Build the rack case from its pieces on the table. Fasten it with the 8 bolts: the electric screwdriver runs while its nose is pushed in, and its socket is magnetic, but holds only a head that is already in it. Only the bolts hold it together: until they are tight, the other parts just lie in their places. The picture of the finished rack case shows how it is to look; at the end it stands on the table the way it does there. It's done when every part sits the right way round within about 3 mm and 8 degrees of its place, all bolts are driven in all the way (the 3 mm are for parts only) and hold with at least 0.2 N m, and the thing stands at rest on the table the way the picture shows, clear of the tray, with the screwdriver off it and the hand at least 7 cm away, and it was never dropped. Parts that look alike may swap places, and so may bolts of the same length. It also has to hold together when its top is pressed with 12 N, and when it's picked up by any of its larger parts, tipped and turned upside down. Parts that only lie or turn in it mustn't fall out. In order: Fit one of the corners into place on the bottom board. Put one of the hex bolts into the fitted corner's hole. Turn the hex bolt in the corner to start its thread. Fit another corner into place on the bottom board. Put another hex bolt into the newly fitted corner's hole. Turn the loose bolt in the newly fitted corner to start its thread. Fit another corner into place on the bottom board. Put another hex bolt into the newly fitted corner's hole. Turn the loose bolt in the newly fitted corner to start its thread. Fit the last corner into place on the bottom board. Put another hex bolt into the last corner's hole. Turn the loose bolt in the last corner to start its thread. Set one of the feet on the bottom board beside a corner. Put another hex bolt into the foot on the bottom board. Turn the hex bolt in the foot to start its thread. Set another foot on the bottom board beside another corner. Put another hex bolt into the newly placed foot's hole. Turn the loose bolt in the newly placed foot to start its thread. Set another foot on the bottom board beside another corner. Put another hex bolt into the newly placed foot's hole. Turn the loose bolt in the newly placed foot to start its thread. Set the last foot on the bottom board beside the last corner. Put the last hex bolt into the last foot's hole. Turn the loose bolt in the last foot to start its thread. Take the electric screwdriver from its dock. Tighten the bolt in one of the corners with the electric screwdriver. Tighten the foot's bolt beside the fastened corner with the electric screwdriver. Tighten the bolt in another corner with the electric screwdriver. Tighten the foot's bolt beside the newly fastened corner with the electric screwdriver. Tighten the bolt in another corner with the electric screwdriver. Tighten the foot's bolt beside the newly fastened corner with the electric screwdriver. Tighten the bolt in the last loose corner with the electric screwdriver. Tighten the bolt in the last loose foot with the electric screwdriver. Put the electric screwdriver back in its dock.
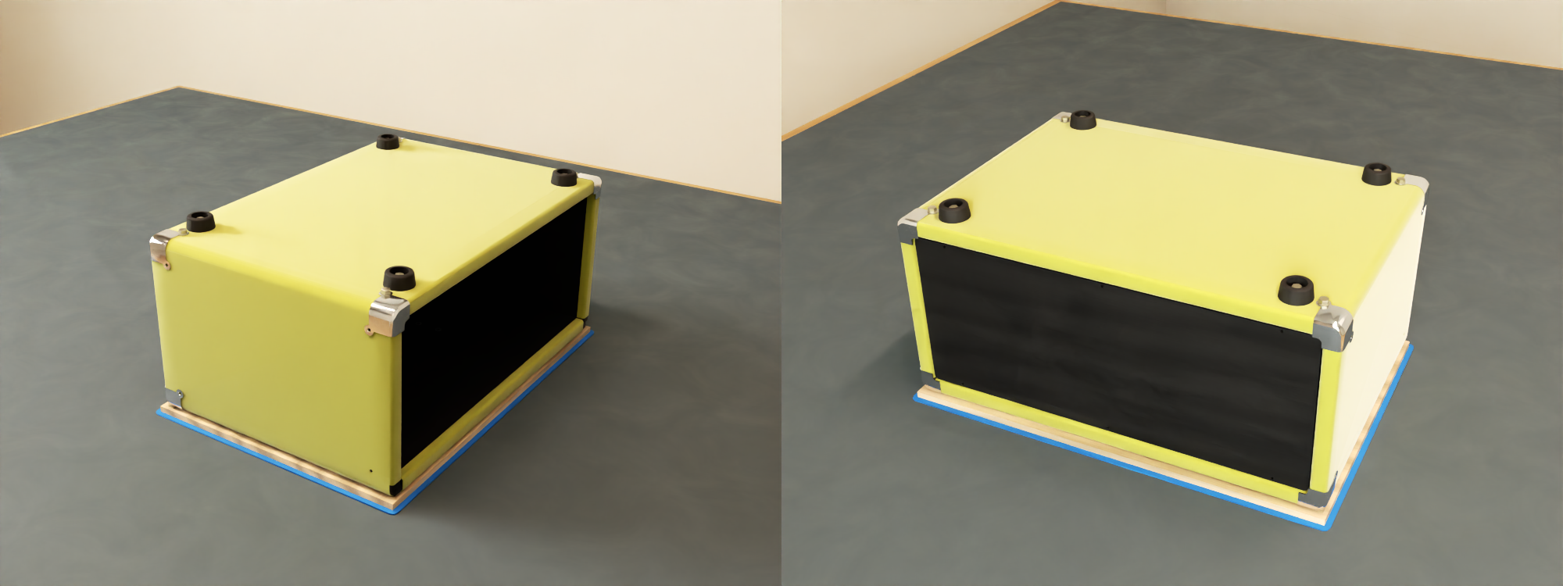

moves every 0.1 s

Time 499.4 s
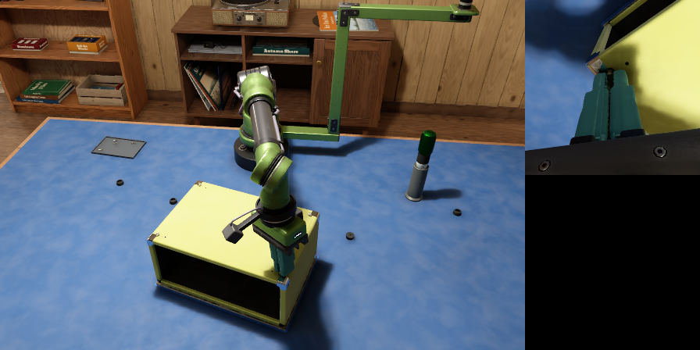C538 R510669391510599496435510575006e496613471

hold
R500502499
hold
R501502500
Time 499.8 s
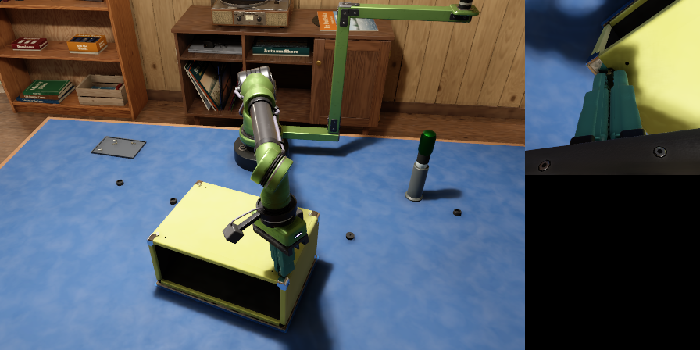C538 R510669391510599496435510575006e496613471

hold
R500502500
hold
R499502500
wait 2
R500502499
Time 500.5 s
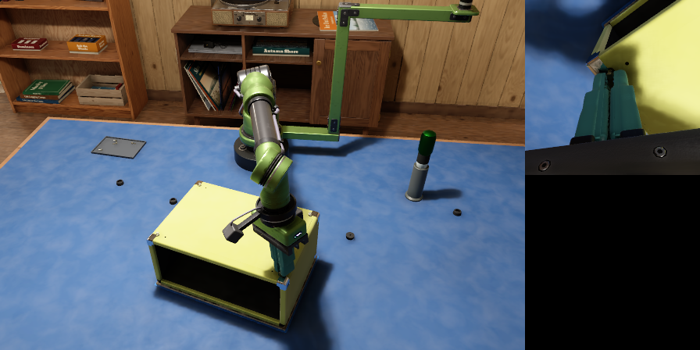C538 R510669391510599495435510575006e496613471

hold
hold
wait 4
R500502500500497500500
R499502500500487500500
